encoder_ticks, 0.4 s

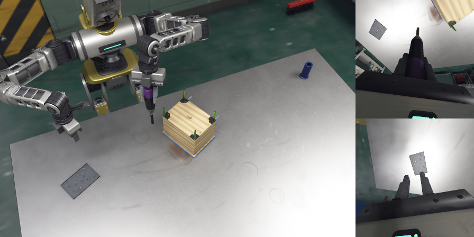R joints 113 56 -95 101 -75 101 -66, 428 -271 1054, -1 0 -100, 93 37 -1, 26. L joints 117 21 -82 83 104 -95 33, 473 31 1175, 26 -17 -95, 55 84 0, 34. Torso joints 380. Base. Camera 1215 -175 2148, -52 22 -82, 41 91 -1
3331,2689,966,3199,1197,3198,1297,26,3382,2282,1120,2988,3232,969,2422,34,380,0,0,2048

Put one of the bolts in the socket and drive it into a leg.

3336,2733,968,3226,1195,3209,1307,26,3378,2246,1126,2959,3230,971,2403,24,380,6,0,2114
